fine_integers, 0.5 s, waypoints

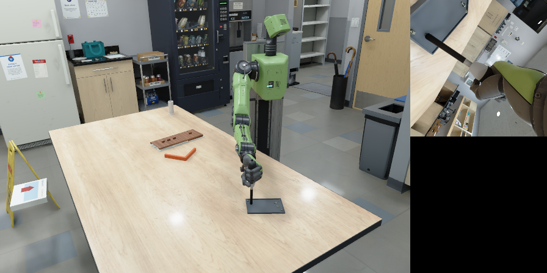R 818 -327 146, 71 -70 -5, 70 71 -3, 0, tips 35 64 102, 20 38 68, 6 37 67, -10 34 61. Base. Camera 1821 -551 778, -92 8 -40, 10 99 -4
81786,-32726,14590,6032,15382,-6195,0,3481,6431,10216,1998,3771,6775,589,3696,6708,-958,3405,6092,0,0,0

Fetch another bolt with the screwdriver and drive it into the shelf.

82297,-32312,14746,6051,15407,-6202,0,3471,6519,10146,2077,4389,5791,474,4599,5816,-1048,4319,5315,2,0,2
